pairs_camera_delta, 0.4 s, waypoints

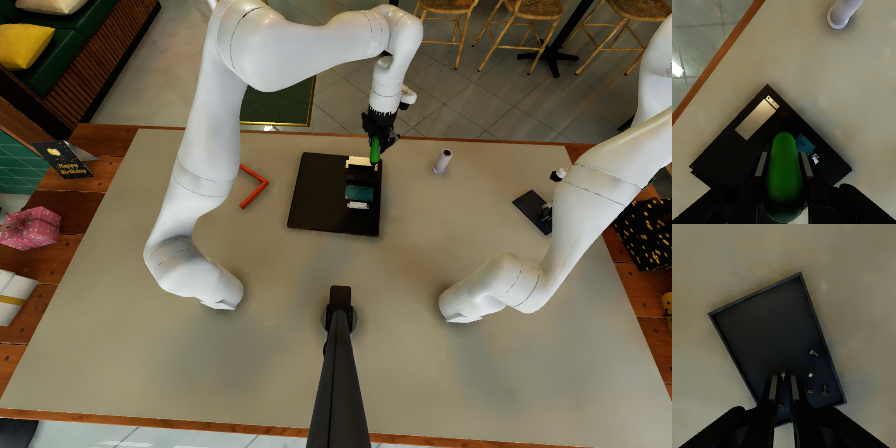R 689 -31 882, 0 45 89, 99 -12 6, 11. L 123 -240 810, 2 44 90, 62 70 -35, 31. Camera 805, 0 -45 -89

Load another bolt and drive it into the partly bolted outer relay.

R: position x=+0 y=+0 z=+0 rotation rx=+0.0 ry=+0.1 rz=-0.1 | L: position x=-1 y=-2 z=-4 grip=-10
